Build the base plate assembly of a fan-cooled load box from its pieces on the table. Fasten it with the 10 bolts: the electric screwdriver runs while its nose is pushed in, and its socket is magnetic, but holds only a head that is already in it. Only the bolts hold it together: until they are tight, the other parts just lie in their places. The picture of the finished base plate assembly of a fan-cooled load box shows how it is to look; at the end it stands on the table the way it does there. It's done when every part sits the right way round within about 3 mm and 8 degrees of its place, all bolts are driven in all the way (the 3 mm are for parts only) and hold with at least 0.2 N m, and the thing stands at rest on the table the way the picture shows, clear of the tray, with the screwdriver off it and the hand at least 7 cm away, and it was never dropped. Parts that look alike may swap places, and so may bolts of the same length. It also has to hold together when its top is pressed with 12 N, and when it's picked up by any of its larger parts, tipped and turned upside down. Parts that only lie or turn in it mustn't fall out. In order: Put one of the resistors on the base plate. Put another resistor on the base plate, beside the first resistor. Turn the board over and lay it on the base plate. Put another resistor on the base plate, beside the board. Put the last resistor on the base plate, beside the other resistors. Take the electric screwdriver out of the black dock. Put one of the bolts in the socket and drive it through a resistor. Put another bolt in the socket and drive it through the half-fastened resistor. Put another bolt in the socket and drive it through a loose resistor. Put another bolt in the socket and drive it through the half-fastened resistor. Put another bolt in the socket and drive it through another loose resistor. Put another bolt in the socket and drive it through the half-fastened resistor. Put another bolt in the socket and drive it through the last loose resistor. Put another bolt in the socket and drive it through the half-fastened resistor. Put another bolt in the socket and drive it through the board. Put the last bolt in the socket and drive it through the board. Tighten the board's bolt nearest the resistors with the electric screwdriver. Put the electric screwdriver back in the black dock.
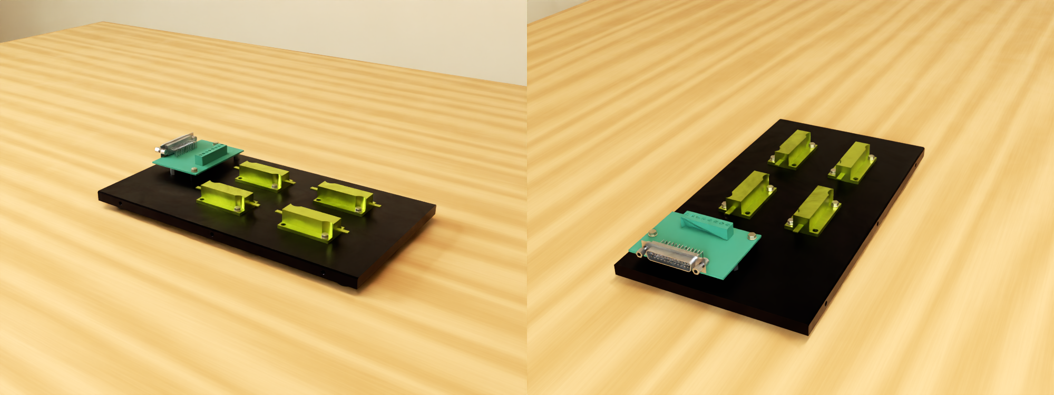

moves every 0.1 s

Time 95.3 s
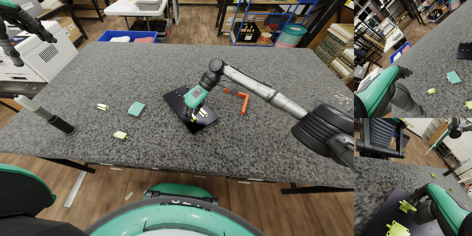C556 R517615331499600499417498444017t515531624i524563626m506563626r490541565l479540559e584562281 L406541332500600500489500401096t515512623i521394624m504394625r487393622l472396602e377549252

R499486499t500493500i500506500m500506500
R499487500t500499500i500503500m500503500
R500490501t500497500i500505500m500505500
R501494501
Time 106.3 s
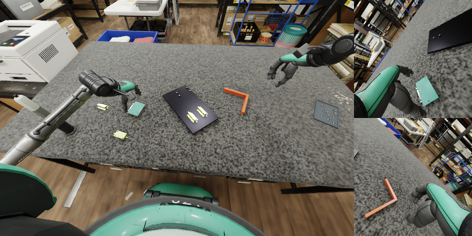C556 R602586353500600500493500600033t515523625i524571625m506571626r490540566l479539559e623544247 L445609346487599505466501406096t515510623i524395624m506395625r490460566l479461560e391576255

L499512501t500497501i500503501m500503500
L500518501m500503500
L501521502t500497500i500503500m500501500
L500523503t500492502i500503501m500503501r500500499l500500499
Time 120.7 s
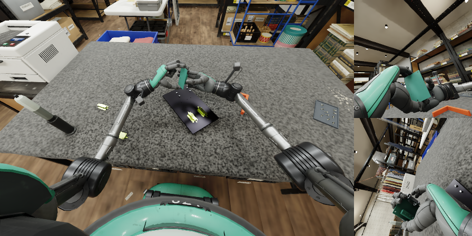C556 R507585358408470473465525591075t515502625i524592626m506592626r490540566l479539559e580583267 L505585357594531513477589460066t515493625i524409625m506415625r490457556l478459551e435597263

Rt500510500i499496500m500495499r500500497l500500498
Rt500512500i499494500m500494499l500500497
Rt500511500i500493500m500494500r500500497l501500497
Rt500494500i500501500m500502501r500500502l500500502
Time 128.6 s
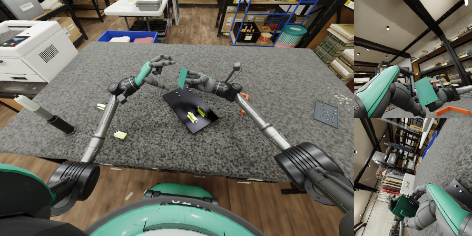C556 R507585358408470473465525591052t515513625i524580625m506580626r490543556l478542551e580583267 L491581355594530513477589460095t515509624i523399626m506398625r490460566l479461560e427596261

hold
Rt501512499
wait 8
Rm501495499
hold
Ri499494500
hold
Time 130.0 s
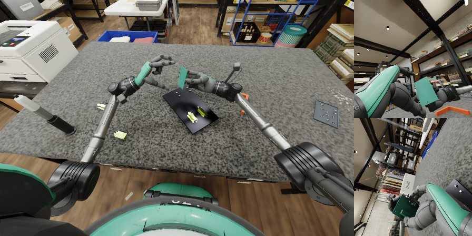C556 R507585358408470473465525591051t515513625i524580625m507580625r490543556l478542551e580583267 L491581355594530513477589460095t515509624i523399626m506398625r490460566l479461560e427596261

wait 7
Rm499495499
hold
R500500501501500499500 L498500500499499501500
R500501502503499496500 L492500501498497504500e487497497
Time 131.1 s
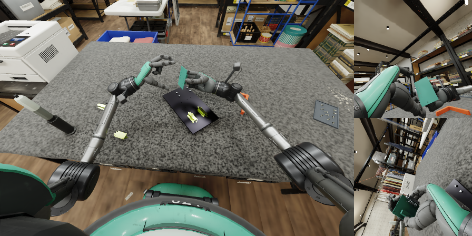C556 R507585358408471473466525591051t515513625i524580626m506580625r490543556l478542551e580583267 L491581355594531513477589460095t515509624i523399626m506398625r490460566l479461560e427596260

R499503505506498491500 L483500503495495509500
R499504507509496485500 L472500506492492514500
R500507509513495479500 L463501509489489518500
R501509510516494475500 L455501511487486523500
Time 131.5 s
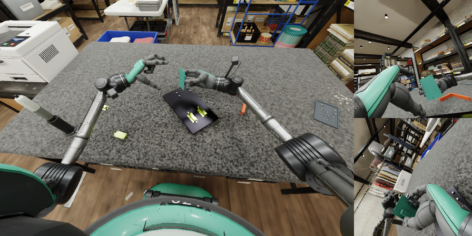C556 R507588360406492466465520592051t515513625i524580626m506580625r490543556l478542551e580578272 L480582358585548519467579448095t515509624i523399626m506398625r490460566l479461560e414592258

R500511511517493472500 L451500512486484526500
R499512512517493471500 L451500513485484527500
R499512513518493470500 L453500513484484526500
R498512512518493471500e499475517 L453501515484484526500
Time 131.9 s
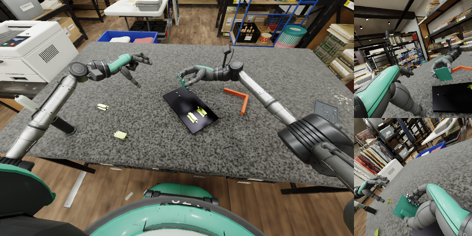C556 R507595365415536461463512592051t515514625i524580626m506580625r490543556l478542551e579568280 L460584363558579521456551426095t515509624i523399626m506397625r490460566l479461560e393575260

R497512511518493471500 L452502515485484527500
R497512510518493471500i499493499 L451502514485483527500
R496512510518493471500t501511499 L452502513485484526500
R496512509518493471500 L458502512487486523500
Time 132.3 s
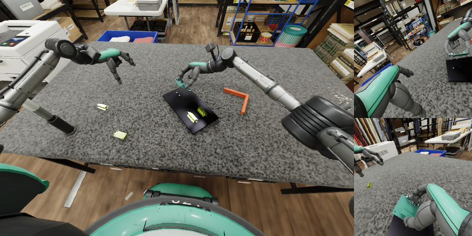C556 R507601369442574468457505590051t515513625i523580625m506580625r490543556l478542551e577559285 L439585368521597511462518409095t515509624i523400626m506397625r490460566l479461560e387561266

R495513509518493471500 L468503511490489518500
R495513509519493471500 L478504509493492513500
R495513509518493472500 L488503505495495508500
R495511508515494475500 L495501502
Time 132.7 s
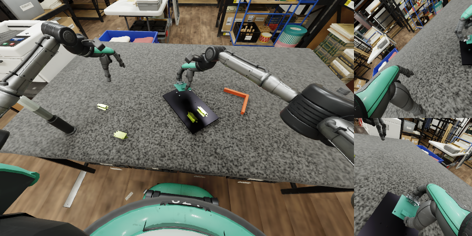C556 R506608373479597486449502586051t515513625i523580625m506580625r490543556l478542551e574553289 L428587372501600501472501404095t515509624i523399626m506397625r490460566l479461560e390559272

R496510506512495480500e488488507 L499500500499500502500
R496507504509497486500t500512499
R498505502506498492500
hold
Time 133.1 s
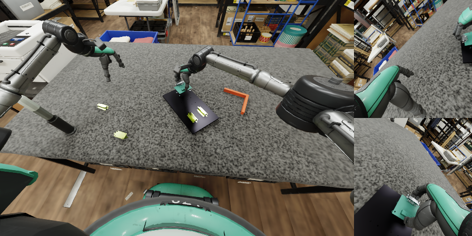C556 R506612376500600498445502584051t515513625i523580625m506580625r490543556l478542551e570550291 L428587372500600500472500404095t515509624i523399626m506397625r490460566l479461560e390558273

R500500500501500499500
hold
hold
hold
hold
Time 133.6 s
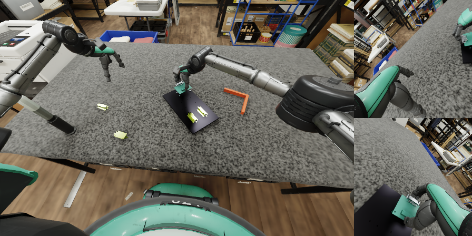C556 R506612376501600499445502584051t515513625i523579625m506580625r490543556l478542551e570550291 L428587372500600500472500404095t515509624i523399626m506397625r490460566l479461560e390558273

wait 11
Ri500494499
hold
hold
hold
hold
hold
R500501500
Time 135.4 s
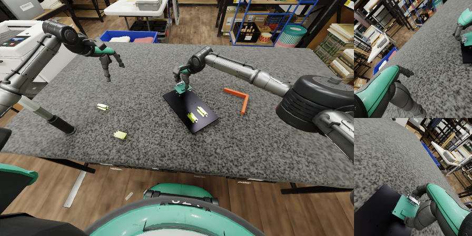C556 R506612376501600499445502584051t515513625i524580625m506580625r490543556l478542551e570550291 L428587372500600500472500404095t515509624i523399626m506397625r490460566l479461560e390558273

R500504501
R499507501
R498509500501500500500
R498509500
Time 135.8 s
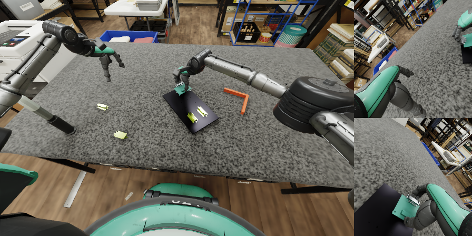C556 R505614377501600499445501584051t515513625i524580625m506580625r490543556l478542551e569551291 L428587372500600500472500404095t515509624i523399626m506397625r490460566l479461560e390558273

R498507500
R499504501
R500503500
R501502500
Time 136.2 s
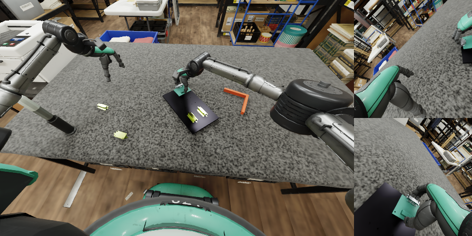C556 R505617377501600500445501584051t515513625i524580625m506580625r490543556l478542551e568552291 L428587372500600500472500404095t515509624i523399626m506397625r490460566l479461560e390558273

R501502500
hold
hold
Rt501511499i499493500m501494499
hold
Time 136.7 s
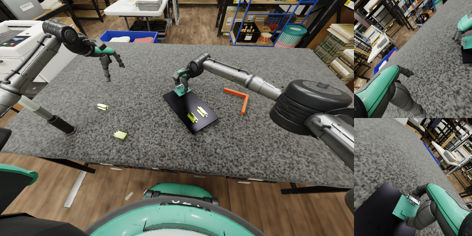C556 R505617377501600500445501584049t514515625i523578625m506579625r490543556l479542550e568553291 L428587372500600500472500404095t515509624i523399626m506397625r490460566l479461560e390559273

Rm500494499
hold
Ri500494499
Rm500495499
hold
hold
hold
hold
Rt502512499
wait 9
Rt501509499i500495499m500496499
R500500500t500503500i500498500m500499500
R500499500t500499500i500501500m500501500
R500499499t500498500i500501500m500501500
R500498499t500498500i500502500m500502500
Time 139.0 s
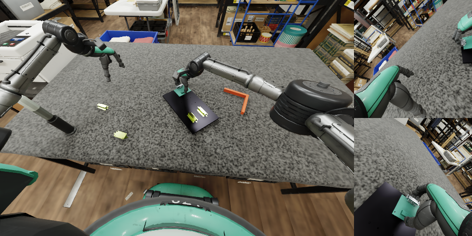C556 R505617377501600500445501584050t515514625i524579625m507580625r490543556l479542550e568553291 L428587372500600500472500404095t515509624i523399626m506397625r490460566l479461560e390559273

Rt500497500i500503500m500503500
Rt500494500i500506500m500506500r500499503l500499503
Ri500506500m500506500r500497506l500498504
Rr500497507l500499505
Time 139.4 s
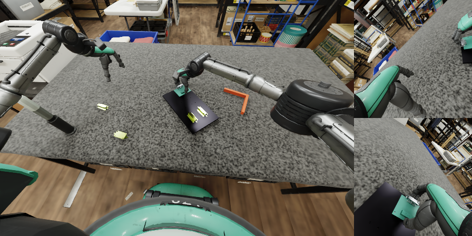C556 R505617377501600500445501584061t514509625i524585625m507585625r490542558l479541553e568553291 L428587372500600500472500404095t515509624i523399626m506397625r490460566l479461560e390558273

Rr500498506l500499505
Rt501498500i500502500m500502500r500500505l500499505
R500496499r500500503
R500492499t500497500i500503500m500503500r500500502
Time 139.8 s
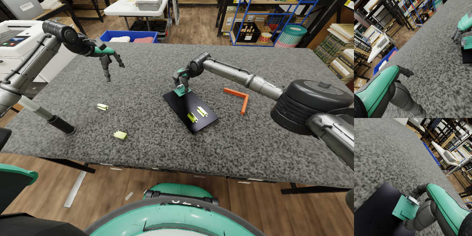C556 R505616377501600500445501584066t515506625i524587625m507588625r490540565l479539559e568552291 L428587372500600500472500404095t515509624i523399626m506397625r490460566l479461560e390558273

R501487500t500497500i500503500
R501484500t500497500i500503500m500503500
R500482500t500497499i500503500
R500483499m500502500
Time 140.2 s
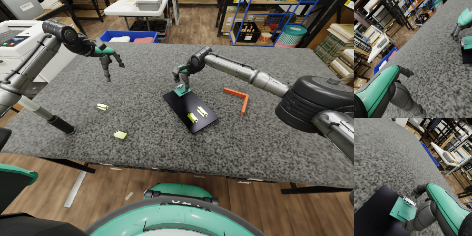C556 R505611376501600500445501584073t515503625i524591625m507591625r490540566l479539559e570550291 L428587372500600500472500404095t515509624i523399626m506397625r490460566l479461560e390558273

R500486499t500498500
R500491500
R499496500
hold
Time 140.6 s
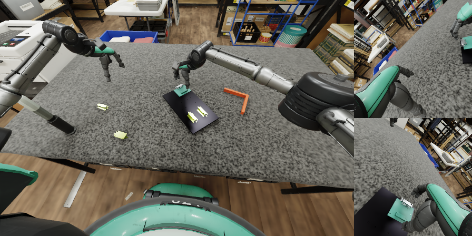C556 R505607377501600500445501584076t515501625i524592625m507592625r490540566l479539559e571549291 L428587372500600500472500404095t515509624i523399626m506397625r490460566l479461560e390558273

hold
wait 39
B499504500
B498509500
B496516500
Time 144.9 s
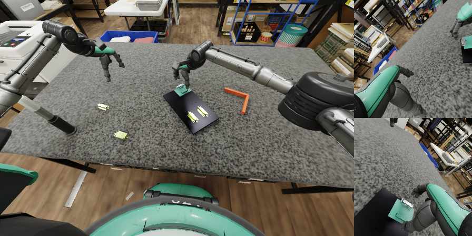C556 R504607376501600500445501584076t515501625i524592625m507592625r490540566l479539559e569549291 L427587372499600500472500404095t515509624i523399626m506397625r490460566l479461560e389558273

B495522501
B493529501
B492535501
B490540500
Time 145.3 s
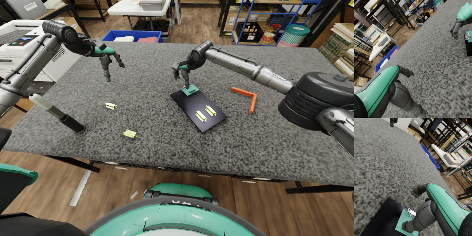C556 R504606377501600500445501584076t515501625i524592625m507592625r490540566l479539559e570548292 L427587373499600500472500404095t515509624i523399626m506397625r490460566l479461560e389558274

B489544501
B488548501
B488552501
B487555501
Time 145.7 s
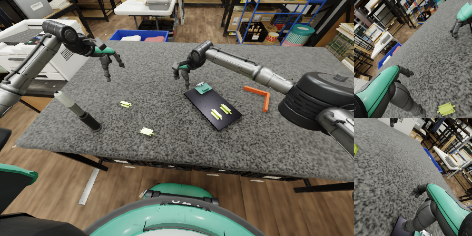C556 R502606374501600500446501584076t515501625i524592625m507592625r490540566l479539559e567548288 L425586370500600500471500404095t515509624i523399626m506397625r490460566l479461560e386558271

B487557501
B486558501
B486558501
B486558501
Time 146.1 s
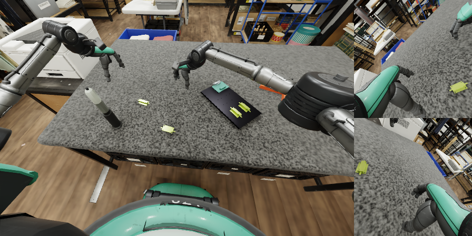C556 R498604379501600500445501584076t515501625i524592625m507592625r490540566l479539559e565546294 L421584374500600500472500404095t515509624i523399626m506397625r490460566l479461560e384555275

B487557501
B487555501
B487551501
B488548501
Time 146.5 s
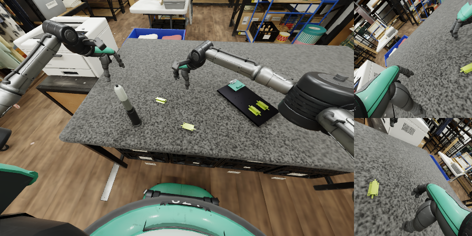C556 R503605378502600500447501585076t515501625i524592625m507592625r490540566l479539559e568547292 L426585374500600500470500405095t515509624i523399626m506397625r490460566l479461560e387556276

B490544501
B491539501
B492533501
B493528501
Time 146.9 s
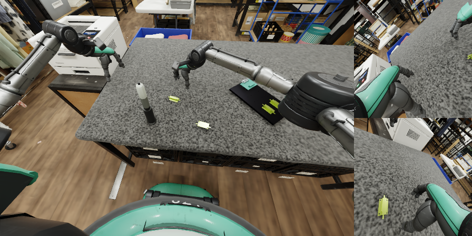C557 R507611374502600500445501583076t515501625i524592625m507592625r490540566l479539559e574553289 L430591369500600500472500404095t515509624i523399626m506397625r490460566l479461560e393563269

B495522500
B496515500
B498508500
hold
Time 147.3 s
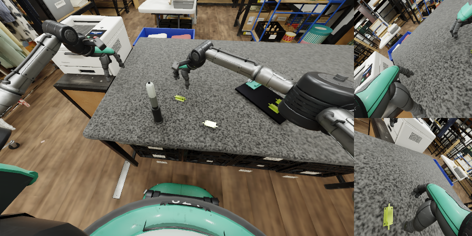C556 R504606380502600500447501585076t515501625i524592625m507592625r490540566l479539559e569548294 L427586377500600500470500405095t515509624i523399626m506397625r490460566l479461560e388558279

hold
hold
hold
hold
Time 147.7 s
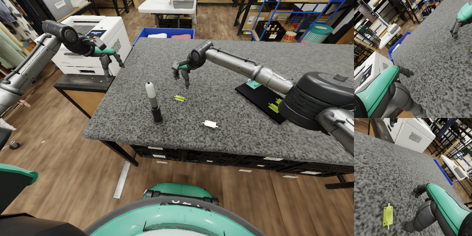C556 R504606380501600500447501585076t515501625i524592625m507592625r490540566l479539559e568548294 L427586377500600500470500405095t515509624i523399626m506397625r490460566l479461560e387558279

hold
hold
hold
hold
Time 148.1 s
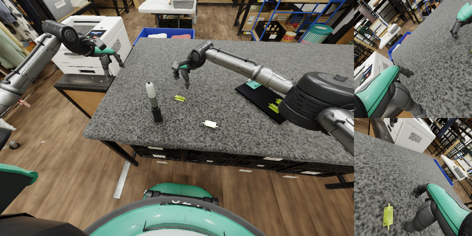C556 R504606380501600500447501585076t515501625i524592625m507592625r490540566l479539559e568548294 L427586377500600500470500405095t515509624i523399626m506397625r490460566l479461560e387558279

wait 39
Ri500498500m499498500
R500500499500502500500t500501500m499499500
R500500498500505500500t500506500i499496500m500497500r500500499l500500499
R500500497501510500500t501511501i499494501m500495500r500500497l501500497
R499500495501515500500t500509500
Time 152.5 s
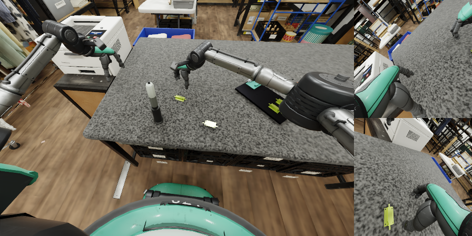C556 R504606380501600500453501588067t515506625i523588625m506589625r490540565l479539558e569548294 L427586377500600500470500405095t515509624i523399626m506397625r490460566l479461560e387558279

R499502494501520500500t500509500i500494500m500494500r500500497
R499502493502524501500r500500497l500500498
R499503492502527501500t500507499i500494499m500494499l500500498
R498503492502529500500t500506499i500494499m500494499r500500497l500500498
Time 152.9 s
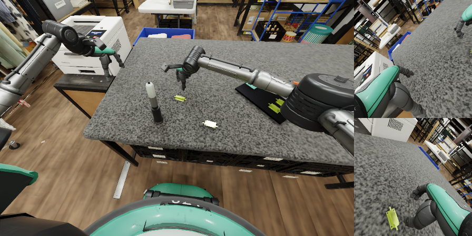C556 R504607377501600502483498599052t515515625i523581625m506583625r490540561l479539555e569549293 L427586377500600500470500405095t515509624i523399626m506397625r490460566l479461560e387558279

R497503492501530500500t500507499i500493500m500493499r500501497l500501498e485501503
R497502492501530500500t500508499i500493500m500493500l500501498
R499501492502527500500t500507499i500494500m500493500r500501497l500501498
R499501492501524500500t500507499i500494499m500494500r500501498l500501498
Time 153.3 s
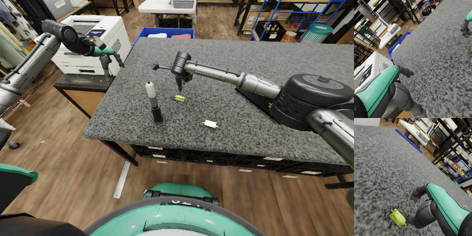C556 R503608374501600504523496597034t515524623i523573625m506574624r490541558l479540553e563549294 L427586377500600500470500405095t515509624i523399626m506397625r490460566l479461560e387558279

R499501494501518500500t500506499i500494499m500494499
R499501496501512500500t500505499i500495499m500495499r500501499l500501499
R500501498500507500500t500505500i500496500m500496500r500501499
Rt500494502i501503501m500502502r500500504l500499504
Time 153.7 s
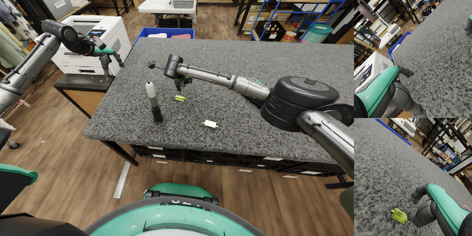C556 R503608373502600505542495591022t515530622i523567624m506567624r490542556l479542551e559551295 L427586377500600500470500405095t515509624i523399626m506397625r490460566l479461560e387558279

Rr500498510l501498508
Rm500503501r500498509
Rl500499505
hold
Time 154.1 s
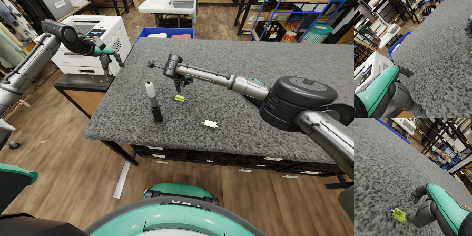C556 R503608372502600504542495591032t515523625i524570625m506570625r490540566l479539559e559551295 L427586377500600500470500405095t515509624i523399626m506397625r490460566l479461560e387558279

hold
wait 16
R500501499
R499506497500499500500
R499512494
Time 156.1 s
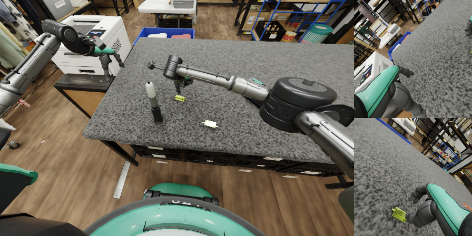C556 R503610372502600504541495591032t515523625i524570625m506570625r490540566l479539560e559551295 L427586377500600500470500405095t515509624i523399626m506397625r490460566l479461560e387558279

R498519493500499500500
R497522494501498500500e499507497
R498522495
R500518496
